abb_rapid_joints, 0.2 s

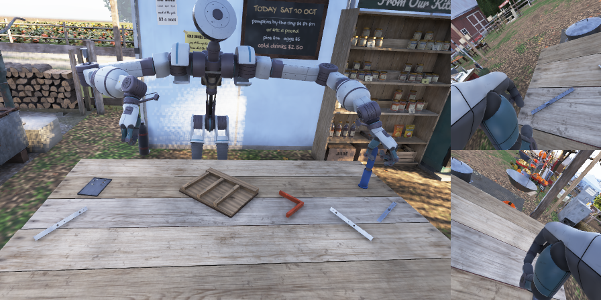R joints 84 77 -64 127 50 -73 63, 632 -363 261, 1 0 -100, 98 -18 1, 0, tips 24 50 133, 27 67 136, 9 55 88. L joints 96 86 -86 85 61 -49 51, 662 783 189, 1 0 -100, -79 -61 -1, 26, tips 24 -26 133, 25 -90 135, 8 -54 93. Torso joints 482. Base. Camera 1712 -74 750, -90 10 -43, 8 100 5
T_ROB_R: MoveAbsJ [83.5,76.5,-64.0,126.5,50.3,-73.1,63.3], vmax, fine, tool0;
T_ROB_R: g_MoveTo 0.0;
T_ROB_R: Set_thumb [24.4,50.0,132.9];
T_ROB_R: Set_index [27.5,67.1,135.7];
T_ROB_R: Set_middle [8.9,54.6,88.4];
T_ROB_L: MoveAbsJ [95.8,86.1,-86.1,85.4,61.3,-49.0,50.8], vmax, fine, tool0;
T_ROB_L: g_MoveTo 25.6;
T_ROB_L: Set_thumb [23.7,-26.2,132.7];
T_ROB_L: Set_index [24.6,-90.3,135.5];
T_ROB_L: Set_middle [8.5,-54.2,93.0];
Set_torso [481.8];
Set_base [0.0,0.0,0.0];

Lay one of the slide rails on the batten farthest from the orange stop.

T_ROB_R: MoveAbsJ [82.4,76.3,-63.6,126.3,50.1,-73.1,63.2], vmax, fine, tool0;
T_ROB_R: Set_thumb [24.9,50.7,132.6];
T_ROB_R: Set_index [27.5,66.3,135.3];
T_ROB_R: Set_middle [8.9,54.7,88.1];
T_ROB_L: MoveAbsJ [99.8,85.9,-91.3,85.1,61.6,-48.5,51.0], vmax, fine, tool0;
T_ROB_L: g_MoveTo 25.9;
T_ROB_L: Set_thumb [23.8,-26.7,133.3];
T_ROB_L: Set_index [24.1,-90.3,135.4];
T_ROB_L: Set_middle [8.5,-54.2,93.1];
Set_torso [483.0];
